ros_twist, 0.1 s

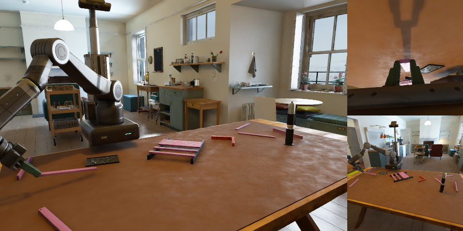R 447 -384 76, -13 65 -75, -98 -20 0, 19. Base. Camera 1356 -373 415, -84 51 -19, 52 85 -1

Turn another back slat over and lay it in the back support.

twist: {linear: {x: -0.028, y: 0.090, z: 0.163}, angular: {x: -0.73, y: -0.15, z: -0.17}}
gripper: {position: 0.015}
cmd_vel: {linear: {x: 0.000, y: 0.000}, angular: {z: 0.00}}
